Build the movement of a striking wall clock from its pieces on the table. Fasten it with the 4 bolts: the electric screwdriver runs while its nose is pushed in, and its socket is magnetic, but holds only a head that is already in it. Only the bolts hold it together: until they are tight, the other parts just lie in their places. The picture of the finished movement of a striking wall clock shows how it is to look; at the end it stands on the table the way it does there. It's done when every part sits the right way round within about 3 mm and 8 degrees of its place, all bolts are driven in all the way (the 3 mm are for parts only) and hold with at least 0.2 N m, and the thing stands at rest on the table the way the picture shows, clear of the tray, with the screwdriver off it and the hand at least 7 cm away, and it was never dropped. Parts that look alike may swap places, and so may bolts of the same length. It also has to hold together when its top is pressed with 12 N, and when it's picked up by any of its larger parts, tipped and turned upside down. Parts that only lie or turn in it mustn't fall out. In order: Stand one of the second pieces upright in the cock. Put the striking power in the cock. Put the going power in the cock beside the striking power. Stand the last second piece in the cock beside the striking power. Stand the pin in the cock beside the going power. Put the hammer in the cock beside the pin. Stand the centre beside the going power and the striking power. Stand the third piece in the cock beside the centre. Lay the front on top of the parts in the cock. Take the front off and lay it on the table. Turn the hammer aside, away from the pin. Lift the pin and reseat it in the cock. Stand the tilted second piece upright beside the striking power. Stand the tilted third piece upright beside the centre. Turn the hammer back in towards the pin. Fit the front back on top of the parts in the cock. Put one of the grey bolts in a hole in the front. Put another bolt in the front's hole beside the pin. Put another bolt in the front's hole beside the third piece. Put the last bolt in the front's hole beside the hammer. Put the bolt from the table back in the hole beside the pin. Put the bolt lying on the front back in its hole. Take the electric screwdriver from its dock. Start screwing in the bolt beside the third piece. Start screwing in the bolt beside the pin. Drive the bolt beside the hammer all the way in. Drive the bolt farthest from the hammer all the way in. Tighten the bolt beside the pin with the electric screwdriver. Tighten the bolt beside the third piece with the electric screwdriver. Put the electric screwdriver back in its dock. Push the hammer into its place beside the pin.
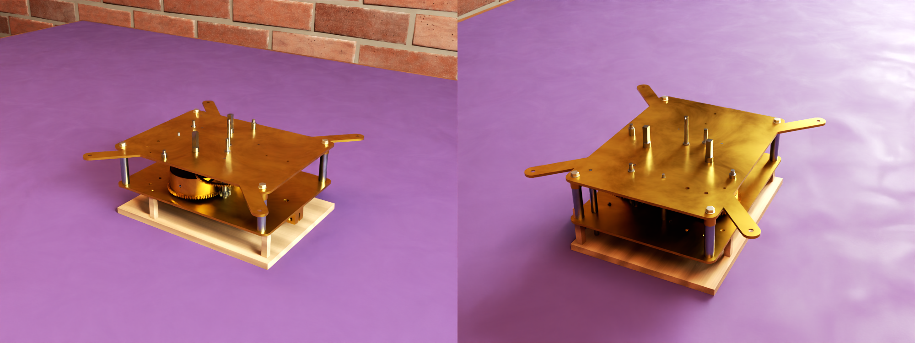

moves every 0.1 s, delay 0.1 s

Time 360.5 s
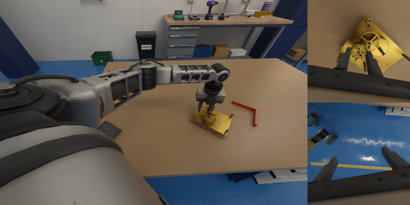C545 R620581248500600500593500536108e616526176 L565612346505600499598495481037e492551331 E542545

L502500500497502501500
hold
hold
L501500500
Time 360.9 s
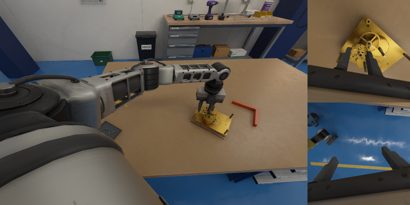C545 R620581248500600500593500536108e616526176 L565612346503600495598496479037e494551330 E542545

hold
L502500500
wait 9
L501500500
hold
hold
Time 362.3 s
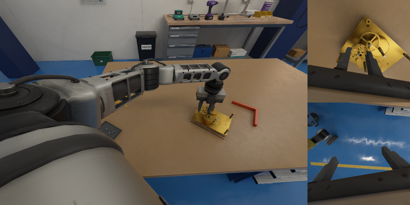C545 R620581248500600500593500536108e616526176 L565612346503600495598496479037e494551330 E542545

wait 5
L500500500
hold
L500500501500500500500
hold
hold
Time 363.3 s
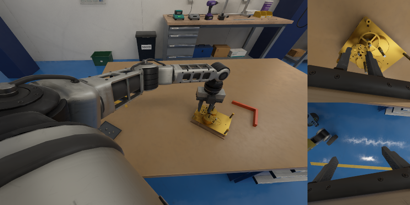C545 R620581248500600500593500536108e616526176 L565612346503600495598496479037e494551330 E542545

hold
hold
L500500500501500500514
L500500500501500500505
L499500500500500500500
